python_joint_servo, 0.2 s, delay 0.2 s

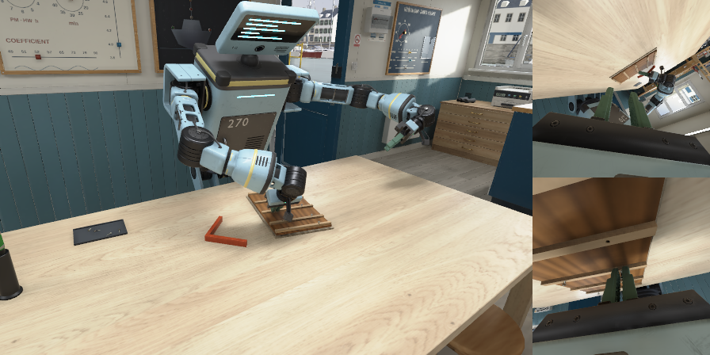R joints 97 21 -96 75 -65 89 65, 417 -79 795, -64 17 -75, -24 -97 -1, 6. L joints 104 69 -86 61 -38 102 25, 466 456 960, -17 -81 -56, 58 -54 60, 28. Torso joints 416. Base. Camera 1239 -709 1321, -76 54 -37, 57 82 3
right.servo_j([1.696, 0.365, -1.670, 1.306, -1.138, 1.559, 1.131])
right.gripper.move(0.006)
left.servo_j([1.810, 1.207, -1.496, 1.070, -0.663, 1.774, 0.431])
left.gripper.move(0.028)
torso.move(0.416)
base.move(0.000, 0.000, 0.000)

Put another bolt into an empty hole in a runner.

right.servo_j([1.693, 0.366, -1.670, 1.305, -1.140, 1.554, 1.128])
right.gripper.move(0.000)
